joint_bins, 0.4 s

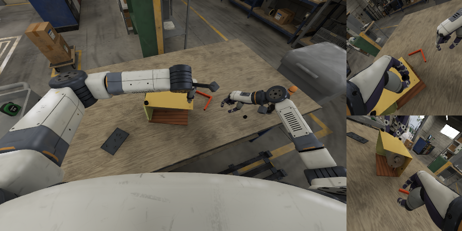R joints 13 47 -10 95 86 -66 -43, 513 -289 164, 1 25 -97, 63 75 20, 19, tips 15 23 124, 15 71 125, 6 43 74, -10 41 66, -21 39 59. L joints 74 16 -85 107 42 -81 76, 500 -81 264, -3 -7 -100, -96 29 1, 14, tips 15 -31 123, 24 -59 125, 7 -62 125, -10 -43 56, -22 -41 51. Torso joints 781. Base. Head 0 58. Camera 119 0 718, 53 0 -85, 0 -100 0

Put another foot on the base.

141 130 108 132 91 124 146 50 128 128 128 128 128 128 128 128 128 128 128 128 128 128 128 123 125 117 123 116 131 121 0 128 127 128 128 128 128 128 128 128 128 128 128 128 128 128 128 128 128 128 128 128
